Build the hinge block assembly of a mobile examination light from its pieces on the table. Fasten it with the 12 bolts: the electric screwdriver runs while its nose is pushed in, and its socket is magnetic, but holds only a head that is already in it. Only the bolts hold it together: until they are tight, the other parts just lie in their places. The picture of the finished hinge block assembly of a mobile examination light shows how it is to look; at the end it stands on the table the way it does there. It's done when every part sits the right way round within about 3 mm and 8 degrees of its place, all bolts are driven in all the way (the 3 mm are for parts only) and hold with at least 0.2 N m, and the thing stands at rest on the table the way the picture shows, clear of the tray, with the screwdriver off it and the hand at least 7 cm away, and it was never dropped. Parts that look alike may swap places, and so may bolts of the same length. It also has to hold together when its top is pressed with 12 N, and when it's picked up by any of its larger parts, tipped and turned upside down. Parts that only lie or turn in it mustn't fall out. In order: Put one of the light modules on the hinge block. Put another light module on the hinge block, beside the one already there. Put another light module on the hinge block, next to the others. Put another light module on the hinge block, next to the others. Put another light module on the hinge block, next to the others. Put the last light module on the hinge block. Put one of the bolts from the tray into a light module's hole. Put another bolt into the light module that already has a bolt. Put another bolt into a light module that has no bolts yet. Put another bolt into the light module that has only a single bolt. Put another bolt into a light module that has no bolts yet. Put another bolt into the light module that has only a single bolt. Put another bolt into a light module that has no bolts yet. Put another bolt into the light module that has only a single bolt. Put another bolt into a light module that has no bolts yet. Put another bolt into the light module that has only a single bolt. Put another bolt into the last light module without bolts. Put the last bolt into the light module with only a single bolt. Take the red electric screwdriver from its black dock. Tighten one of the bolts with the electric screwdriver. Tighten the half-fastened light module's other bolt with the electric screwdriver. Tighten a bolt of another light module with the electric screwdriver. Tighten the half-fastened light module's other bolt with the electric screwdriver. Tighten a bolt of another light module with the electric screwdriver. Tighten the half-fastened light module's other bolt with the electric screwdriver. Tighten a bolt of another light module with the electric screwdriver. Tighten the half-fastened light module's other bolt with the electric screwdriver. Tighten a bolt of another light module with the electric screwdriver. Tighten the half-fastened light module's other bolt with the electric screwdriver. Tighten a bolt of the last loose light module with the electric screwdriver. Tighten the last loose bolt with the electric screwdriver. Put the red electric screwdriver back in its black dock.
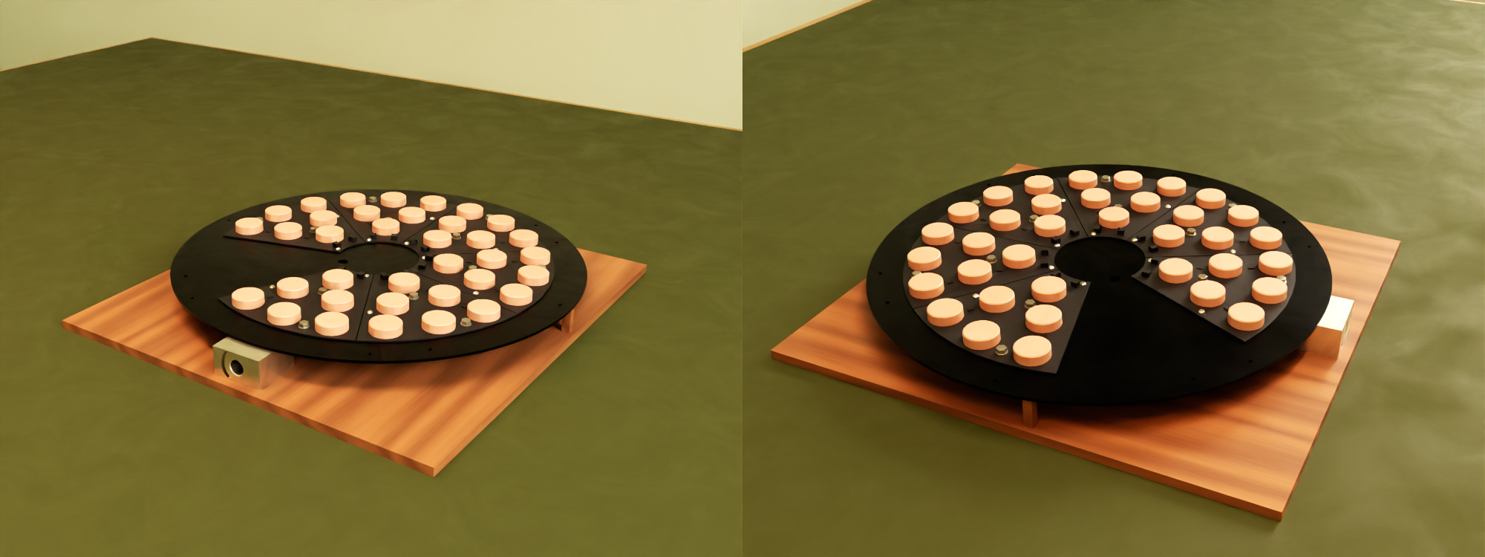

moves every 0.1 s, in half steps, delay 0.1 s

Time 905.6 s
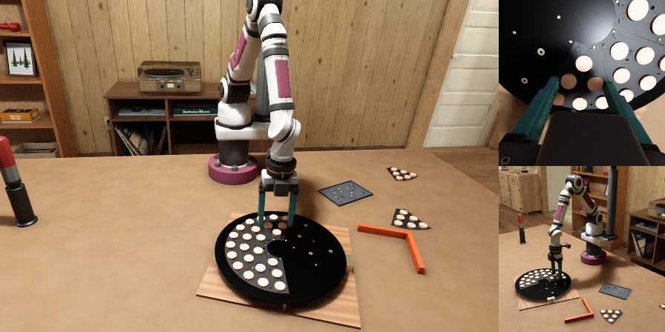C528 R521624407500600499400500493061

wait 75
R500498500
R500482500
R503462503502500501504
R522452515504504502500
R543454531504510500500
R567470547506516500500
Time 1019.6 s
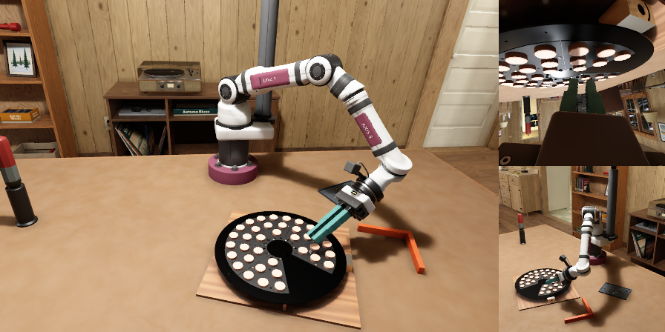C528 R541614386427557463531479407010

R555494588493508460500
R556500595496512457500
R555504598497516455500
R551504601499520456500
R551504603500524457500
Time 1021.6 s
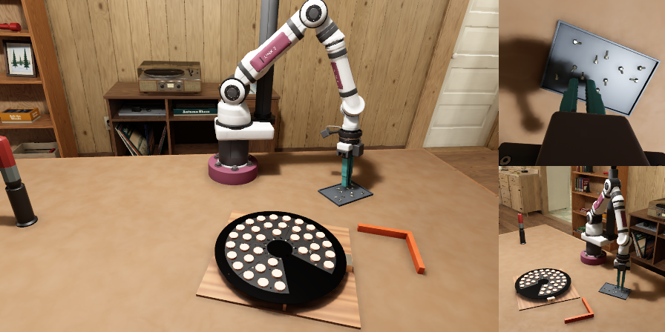C528 R583628467508599491430499429010

hold
hold
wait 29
R500506500
R501512498
R501514498
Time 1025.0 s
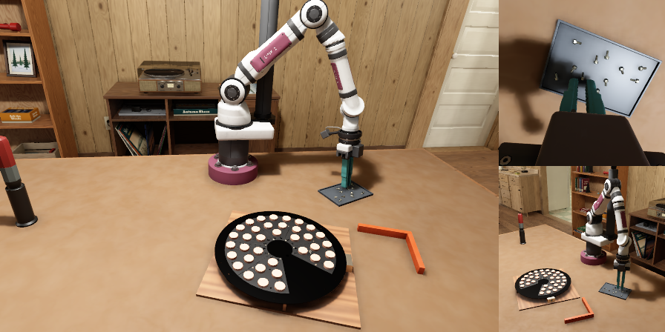C528 R583628467508599491430499429010

R498514499
hold
hold
hold
hold
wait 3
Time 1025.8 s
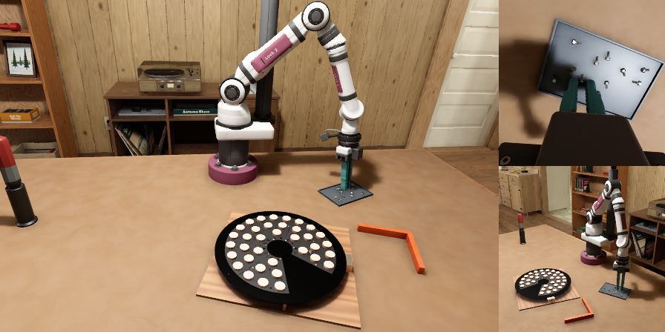C528 R583630467509599491430499429010

hold
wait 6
R500504500500500500490
hold
hold
hold
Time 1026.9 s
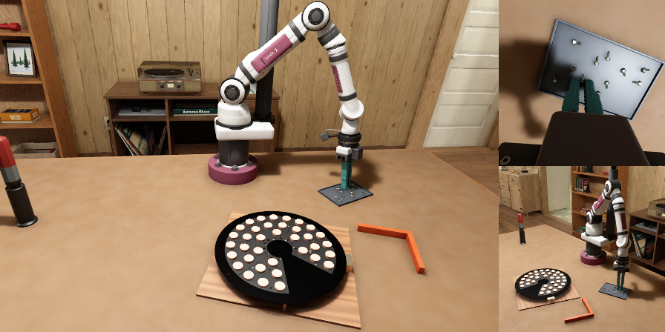C528 R583630467509599491430500429006

hold
hold
hold
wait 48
R500498500
R499478497500498500500
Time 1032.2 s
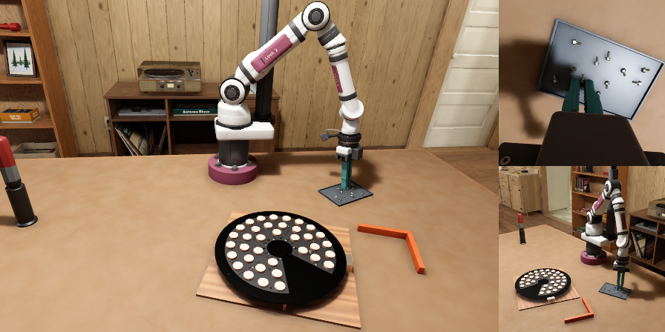C528 R583630467509599491430500429006

R498460490498494504500
R489462474495482511500
R481470457492468518500
R475478446489458521500
R471486438486456524500
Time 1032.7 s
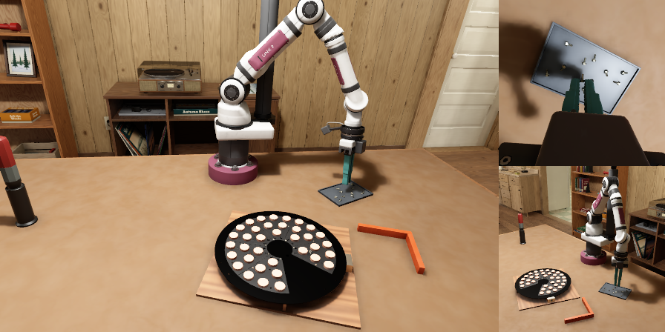C528 R581622461503599489441493420006

R471488434485454526500
R471488429486454529500
R470488427487454531500
R470488427487454531500
R471486423487454531500
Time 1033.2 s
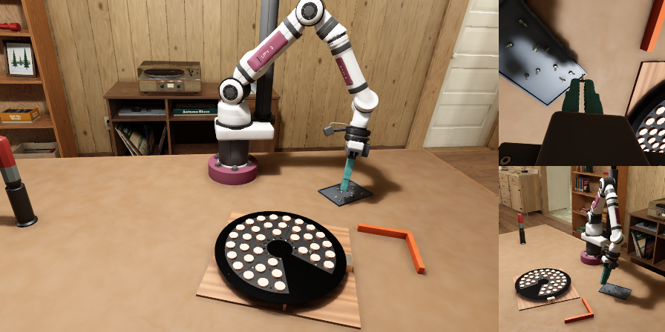C528 R573618443487596476483474405006

R471488423489456532500
R469490422490458535500
R468492420489458537500
R470494416489458537500
R468496415491460537500
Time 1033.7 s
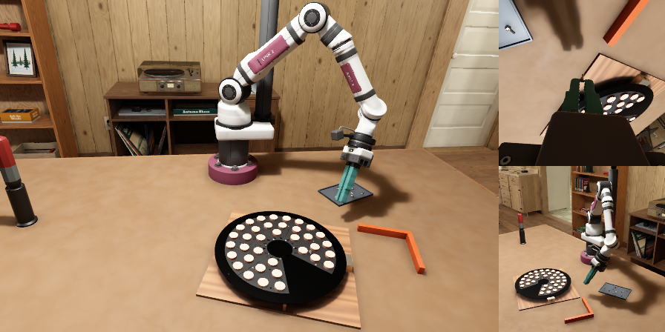C528 R565615422471587460531469410006

R467496417492460540500
R469496418491462542500
R473496419491464542500
R474496422493464543500
R474496427495468543500
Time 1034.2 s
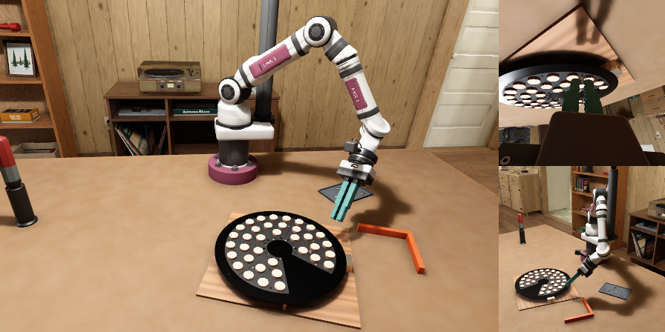C528 R558614399459571443569483429006

R478500433494472541500
R484506446493478532500
R487514462493484521500
R495524481495492511500
R500528494
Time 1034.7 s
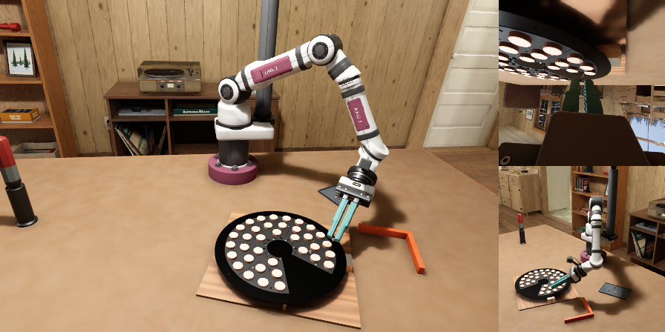C528 R552615383453554431584505447006

R501516498500498500500
R500504500
hold
hold
hold
hold
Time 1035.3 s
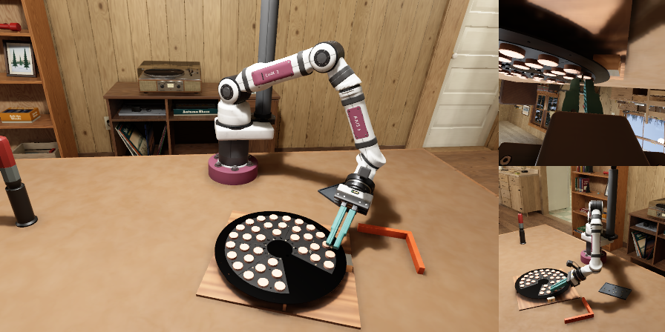C528 R552619383453553429585506448006

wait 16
R500502500
R498506499
R497506501
R499506502
R500504500
R500504500
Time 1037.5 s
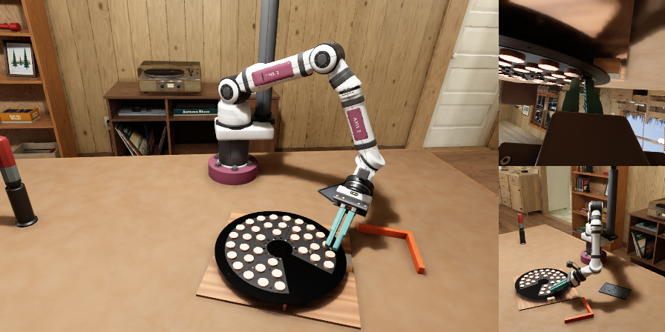C528 R552620383453553429585506448006

hold
hold
hold
hold
hold
hold
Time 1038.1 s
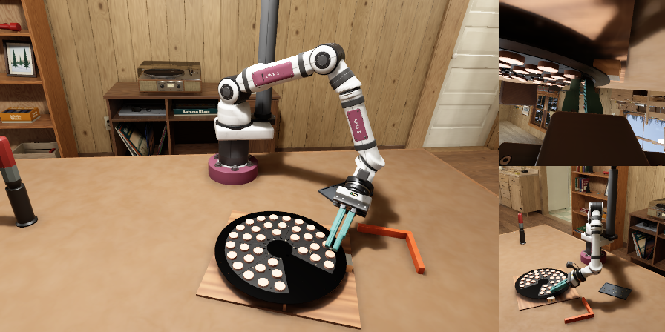C528 R552620383453553429585506448006

hold
hold
R500500500500500500514
R500500500500500500504
hold
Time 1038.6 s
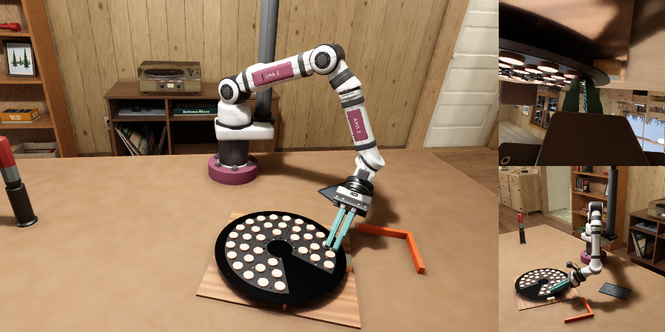C528 R552620383453553429585506448006

hold
hold
hold
hold
hold
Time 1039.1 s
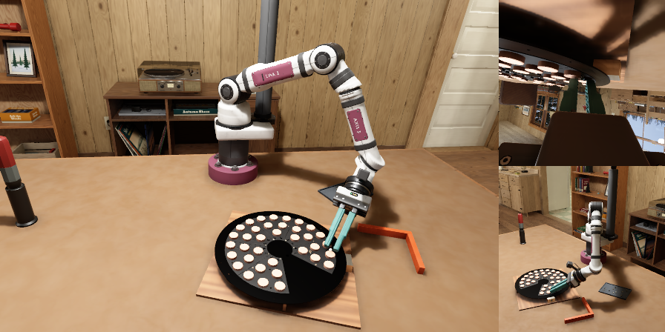C528 R552620383453553429585506448010

hold
hold
hold
hold
hold
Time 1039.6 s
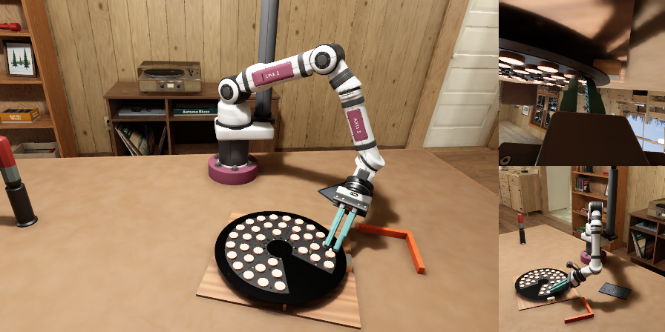C528 R552620383453553429585506448010

hold
hold
hold
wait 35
R500494500
R501476503502500501500
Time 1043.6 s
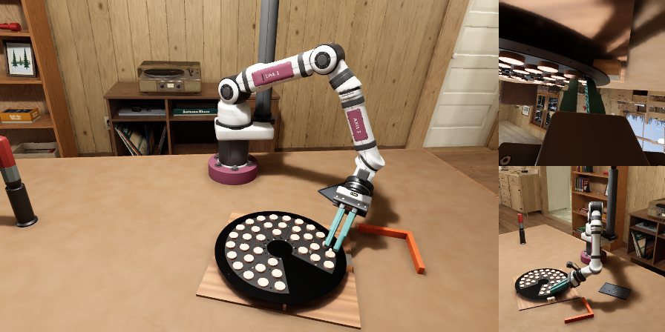C528 R552620383453553429585506448010

R503464514508500501500
R509472541523496501500
R517484568538494503500
R524492588548492505500
R530498601553490502500
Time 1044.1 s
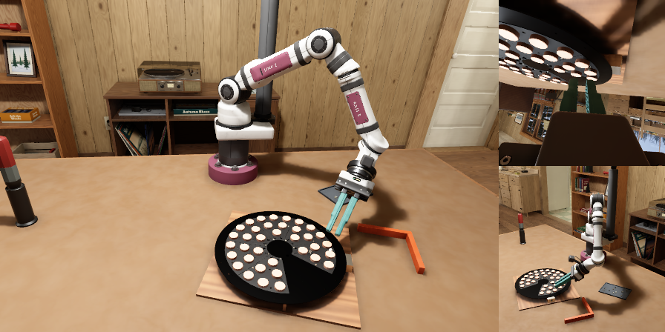C528 R554614391454563437586515452010

R536504608555486499500
R544506609552482494500
R548508609551482491500
R553508606550480488500
R559512604545478484500
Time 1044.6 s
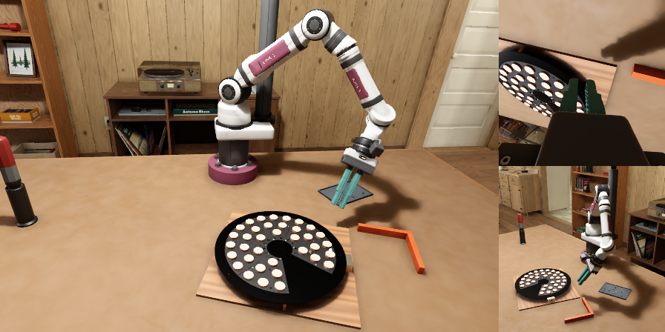C528 R564615420463586466592531477010

R561514603543478481500
R564512602541478478500
R565510600539476475500
R565512594535476473500
R561516583530478474500
